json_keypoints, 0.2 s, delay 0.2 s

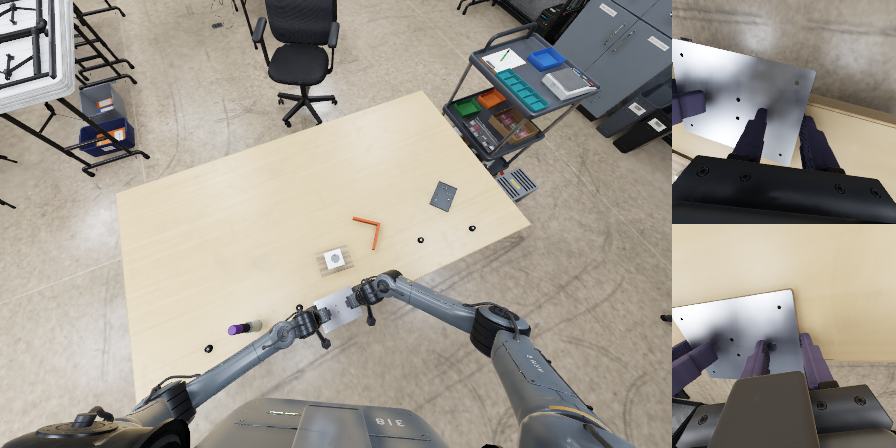R 259 -65 19, -12 22 -97, 45 -86 -25, 41. L 195 55 19, 12 -22 -97, -46 85 -25, 41. Base. Camera 216 4 996, 36 2 -93, 7 -100 0
{"right": {"points": [272.7, -91.8, 135.5, 245.1, -39.4, 26.8, 272.5, -91.5, 11.7]}, "left": {"points": [180.5, 81.1, 135.6, 180.7, 81.0, 11.7, 208.6, 28.7, 27.0]}, "base": [0.0, 0.0, 0.000]}

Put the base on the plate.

{"right": {"points": [269.0, -85.4, 147.9, 240.7, -30.7, 41.2, 265.6, -77.8, 25.0]}, "left": {"points": [183.0, 75.4, 147.7, 187.5, 67.5, 24.8, 212.7, 20.3, 41.5]}, "base": [0.1, 0.1, 0.000]}
